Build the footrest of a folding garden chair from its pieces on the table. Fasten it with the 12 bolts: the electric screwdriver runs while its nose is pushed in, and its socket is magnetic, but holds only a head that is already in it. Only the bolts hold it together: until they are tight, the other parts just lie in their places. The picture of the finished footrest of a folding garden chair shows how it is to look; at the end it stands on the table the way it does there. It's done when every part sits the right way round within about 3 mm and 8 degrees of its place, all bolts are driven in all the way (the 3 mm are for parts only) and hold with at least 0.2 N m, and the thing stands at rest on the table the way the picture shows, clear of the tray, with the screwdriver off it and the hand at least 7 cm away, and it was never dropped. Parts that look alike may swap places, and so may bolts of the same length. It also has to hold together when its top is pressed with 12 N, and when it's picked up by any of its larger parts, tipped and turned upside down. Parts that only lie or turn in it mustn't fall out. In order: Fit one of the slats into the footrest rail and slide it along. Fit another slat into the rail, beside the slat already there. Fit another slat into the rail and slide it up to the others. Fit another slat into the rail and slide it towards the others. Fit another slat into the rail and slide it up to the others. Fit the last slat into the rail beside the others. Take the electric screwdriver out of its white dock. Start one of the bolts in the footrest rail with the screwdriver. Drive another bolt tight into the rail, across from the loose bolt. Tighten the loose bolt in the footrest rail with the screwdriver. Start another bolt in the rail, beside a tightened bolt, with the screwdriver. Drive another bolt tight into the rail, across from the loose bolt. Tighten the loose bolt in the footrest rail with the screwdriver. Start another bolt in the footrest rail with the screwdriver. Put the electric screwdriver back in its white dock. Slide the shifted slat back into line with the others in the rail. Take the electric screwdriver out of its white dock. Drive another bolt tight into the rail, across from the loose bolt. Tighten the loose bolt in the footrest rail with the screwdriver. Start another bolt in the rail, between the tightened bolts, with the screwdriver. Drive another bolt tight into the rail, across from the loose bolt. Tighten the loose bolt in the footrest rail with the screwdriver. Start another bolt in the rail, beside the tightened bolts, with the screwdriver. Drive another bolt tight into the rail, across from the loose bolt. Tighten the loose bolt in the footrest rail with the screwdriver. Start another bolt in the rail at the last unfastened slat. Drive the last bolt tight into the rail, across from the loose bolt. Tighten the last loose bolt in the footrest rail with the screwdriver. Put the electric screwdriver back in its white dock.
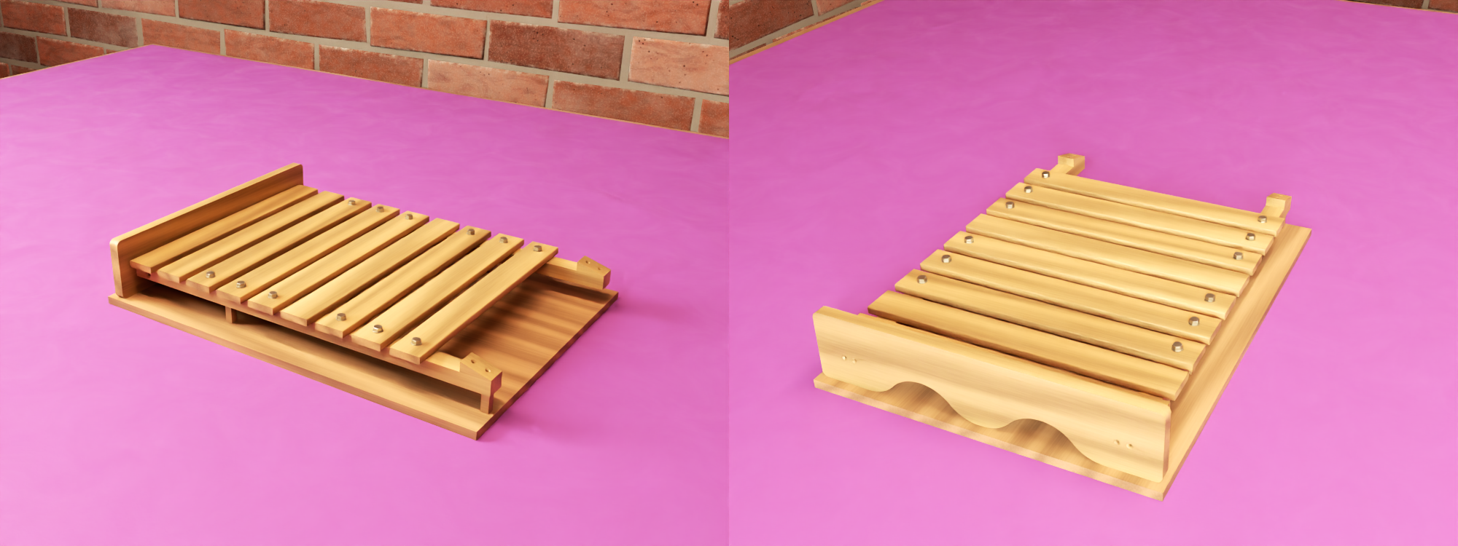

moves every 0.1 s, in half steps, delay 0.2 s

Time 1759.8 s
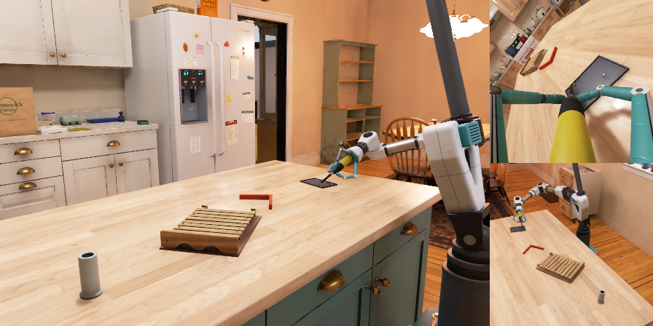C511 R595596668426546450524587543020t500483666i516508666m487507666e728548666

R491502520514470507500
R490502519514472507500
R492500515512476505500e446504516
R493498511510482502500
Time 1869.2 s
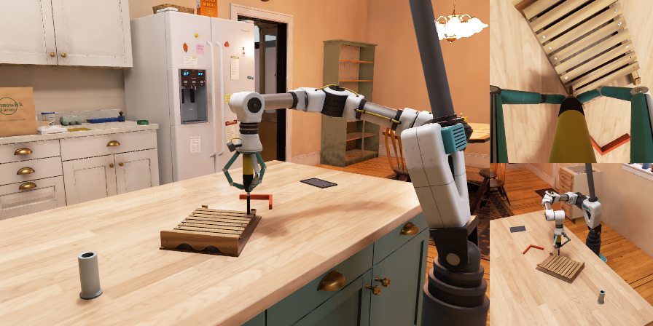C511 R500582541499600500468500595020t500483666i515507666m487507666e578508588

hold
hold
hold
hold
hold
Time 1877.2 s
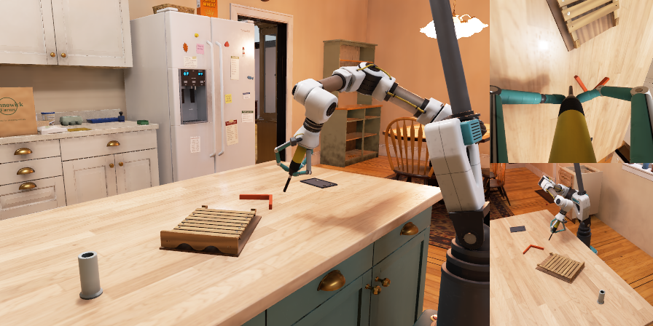C511 R537574570472589536475457587020t500483666i515507666m487507666e611489607

hold
hold
hold
hold
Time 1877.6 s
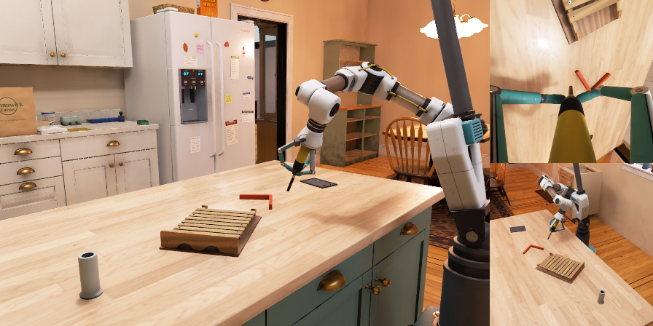C511 R540574573472589536474457586020t500483666i515507666m487507666e615488612

hold
hold
hold
hold
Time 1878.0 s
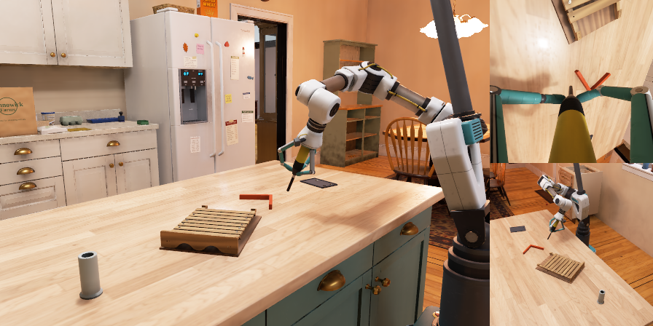C511 R540574573472589536474457586020t500483666i515507666m487507666e615488613

hold
hold
hold
hold
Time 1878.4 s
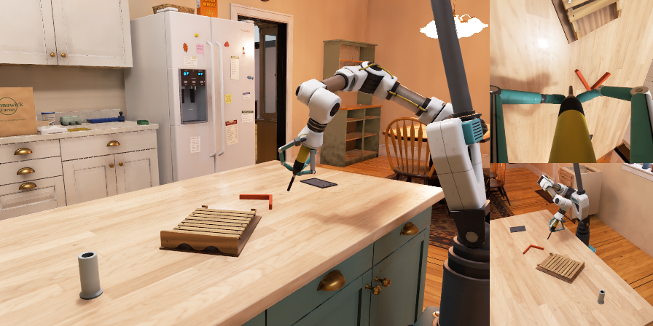C511 R540574573472589536474457586020t500483666i515507666m487507666e615488613

hold
hold
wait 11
R504492502497508502500
R506488508492520506500
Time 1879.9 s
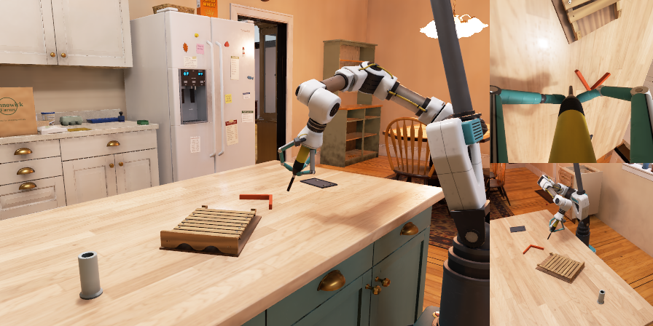C511 R540574573472589536474457586020t500483666i515507666m487507666e615488613

R512482519485536509500
R516480531478550514500
R523480543475560517500
R529482554473568518500
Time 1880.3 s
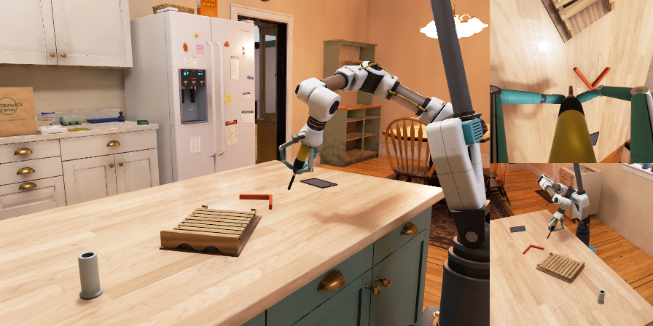C511 R541573575474590535488461591020t500483666i515507666m487507666e616487615

R533486563472572516500
R537492567474574515500
R539496573474574515500
R543496578475574514500e554502570
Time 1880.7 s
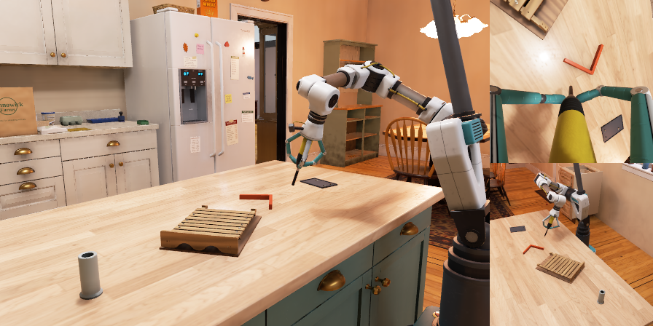C511 R546571584477592531528476593020t500483666i515507666m487507666e622487624

R544496583475576514500
R546498586476576511500
R547500587477576510500
R550502588477576510500
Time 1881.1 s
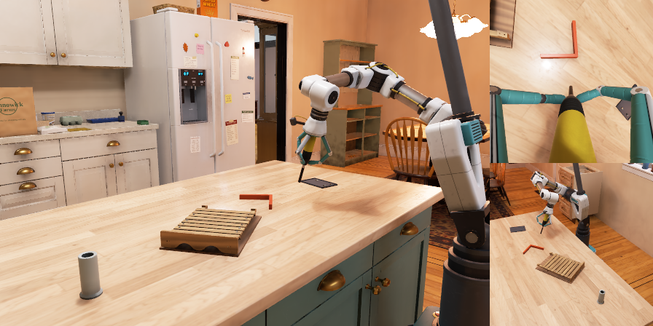C511 R554571599482595525571495571020t500483666i515507666m487507666e633487639

R549506586479576509500
R546508589481578507500e566514560
R544510590481578505500
R545510591482578506500
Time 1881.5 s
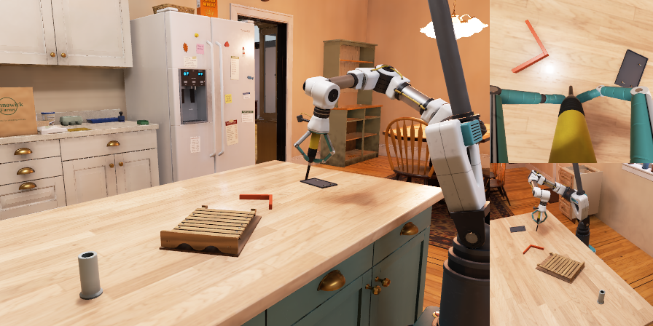C511 R563573614486597520594507533020t500483666i515507666m487507666e645489650

R547514590482578503500
R545514591482578503500
R543510588484578502500e562518538
R542508581486578501500
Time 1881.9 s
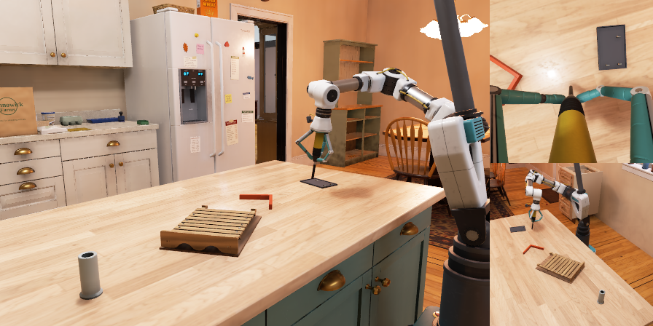C511 R571576630491599514599511487020t500483666i515507666m487507666e656493658

R539510576487578500500
R534516570487578500500
R529518566489580499500
R526514560489578499500
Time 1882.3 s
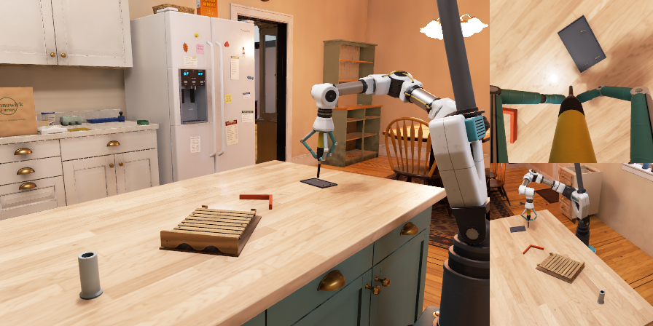C511 R578578643496600508582508443020t500483666i515507666m487507666e665495663

R525514552490574497500e523514513
R519516544491568495500
R512516531494556495500
R509514521495540496500
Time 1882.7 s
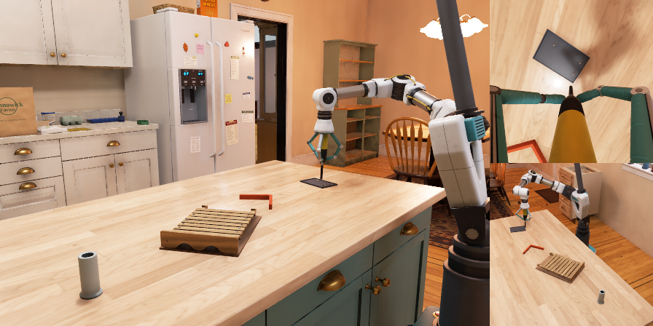C511 R582582653499600503550503413020t500483666i515507666m487507666e670498666

R506506511499524498500
R504500505500512500500
hold
hold
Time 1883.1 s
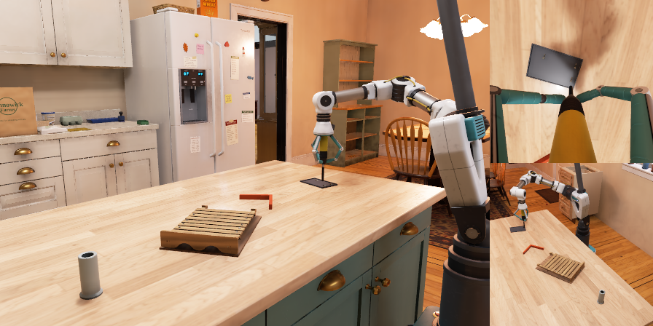C511 R583584655501600500533500406020t500483666i515507666m487507666e670499666

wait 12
R503498498
R504502499
R506504501
R504506502500502500500
